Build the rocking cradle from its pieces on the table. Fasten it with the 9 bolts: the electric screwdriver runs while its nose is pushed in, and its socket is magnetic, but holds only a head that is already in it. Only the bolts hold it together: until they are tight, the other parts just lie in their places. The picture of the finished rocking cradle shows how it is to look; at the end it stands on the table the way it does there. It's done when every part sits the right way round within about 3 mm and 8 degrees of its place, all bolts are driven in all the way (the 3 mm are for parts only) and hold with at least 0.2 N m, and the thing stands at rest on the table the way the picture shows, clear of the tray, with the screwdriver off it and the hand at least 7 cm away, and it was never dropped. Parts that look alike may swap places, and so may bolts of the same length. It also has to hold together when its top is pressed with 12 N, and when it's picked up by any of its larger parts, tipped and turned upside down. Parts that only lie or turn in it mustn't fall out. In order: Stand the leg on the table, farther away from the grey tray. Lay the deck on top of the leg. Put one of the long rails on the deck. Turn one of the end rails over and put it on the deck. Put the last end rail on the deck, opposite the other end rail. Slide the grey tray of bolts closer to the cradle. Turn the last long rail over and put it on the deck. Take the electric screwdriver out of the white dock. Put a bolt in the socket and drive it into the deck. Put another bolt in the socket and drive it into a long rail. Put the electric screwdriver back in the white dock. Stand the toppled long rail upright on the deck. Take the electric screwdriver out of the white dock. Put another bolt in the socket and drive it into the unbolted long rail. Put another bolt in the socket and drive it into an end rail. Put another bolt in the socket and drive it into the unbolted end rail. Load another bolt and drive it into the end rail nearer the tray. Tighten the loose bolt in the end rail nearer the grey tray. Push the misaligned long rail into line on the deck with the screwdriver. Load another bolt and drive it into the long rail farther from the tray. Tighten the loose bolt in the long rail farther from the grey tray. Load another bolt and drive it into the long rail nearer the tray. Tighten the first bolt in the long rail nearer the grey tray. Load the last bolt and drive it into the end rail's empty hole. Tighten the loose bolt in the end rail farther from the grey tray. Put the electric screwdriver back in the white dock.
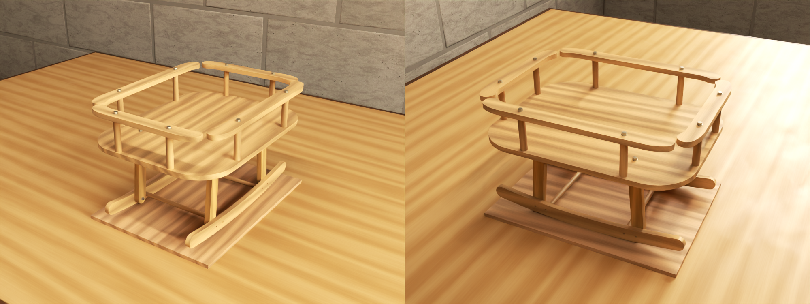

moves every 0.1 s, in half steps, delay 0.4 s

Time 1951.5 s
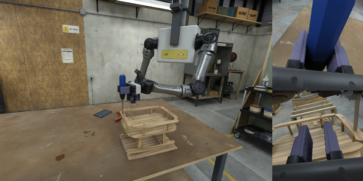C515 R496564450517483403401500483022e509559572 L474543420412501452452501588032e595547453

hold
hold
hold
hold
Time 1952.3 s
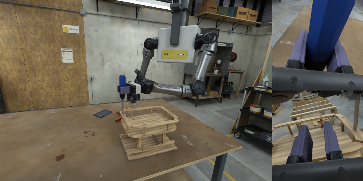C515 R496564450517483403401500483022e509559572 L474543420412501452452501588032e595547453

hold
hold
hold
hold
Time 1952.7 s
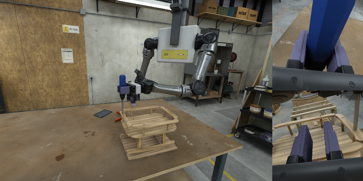C515 R496564450517483403401500483022e509559572 L474543420412501452452501588032e595547453

hold
hold
hold
hold
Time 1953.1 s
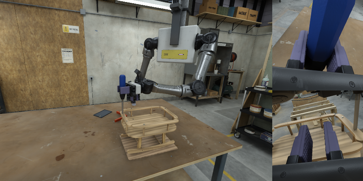C515 R496564450517483403401500483022e509559572 L474543420412501452452501588032e595547453

hold
hold
hold
hold
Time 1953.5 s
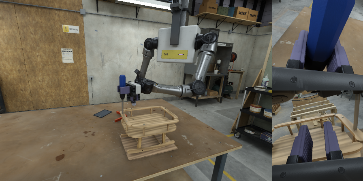C515 R496564450517483403401500483022e509559572 L474543420412501452452501588032e595547453

hold
hold
hold
hold
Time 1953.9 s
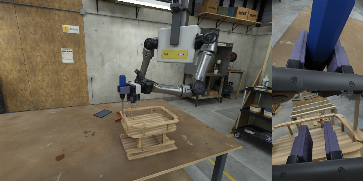C515 R496564450517483403401500483022e509559572 L474543420412501452452501588032e595547453

hold
hold
hold
hold
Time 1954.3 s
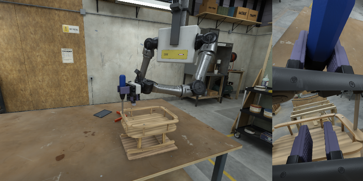C515 R496564450517483403401500483022e509559572 L474543420412501452452501588032e595547453

hold
hold
hold
hold
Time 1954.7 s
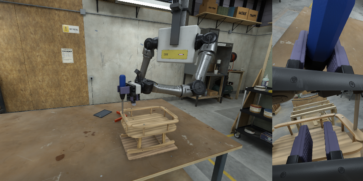C515 R496564450517483403401500483022e509559572 L474543420412501452452501588032e595547453

hold
hold
hold
hold
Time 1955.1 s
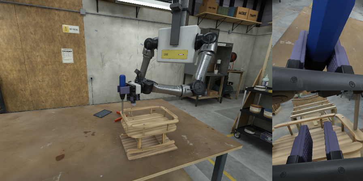C515 R496564450517483403401500483022e509559572 L474543420412501452452501588032e595547453

hold
hold
hold
hold
